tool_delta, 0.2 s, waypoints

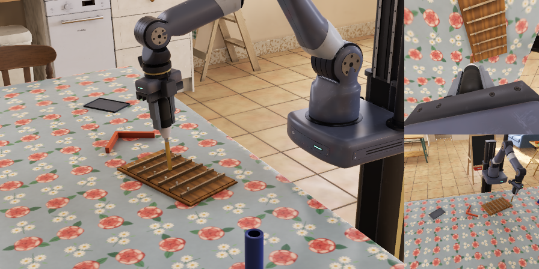R -111 546 1353, 6 100 3, 71 -6 71, 36. Base. Camera 773, -1 40 92, 100 3 0

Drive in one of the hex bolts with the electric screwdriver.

R549513505502500501464 B500500500
